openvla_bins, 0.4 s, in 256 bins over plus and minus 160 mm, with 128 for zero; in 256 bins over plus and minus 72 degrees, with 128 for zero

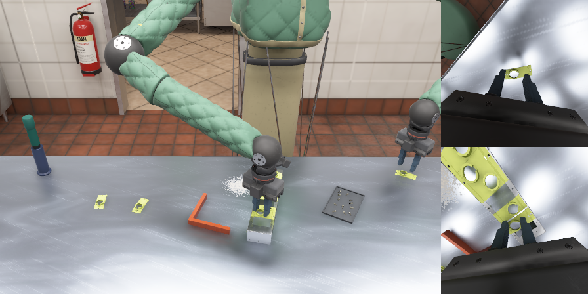R 121 184 1176, 1 83 56, 79 34 -51, 25. L 656 63 1397, 0 83 56, 58 46 -67, 37. Base. Camera 877, 0 -83 -56

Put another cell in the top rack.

128 132 131 128 128 127 45 128 128 128 128 128 128 86 128 128 128
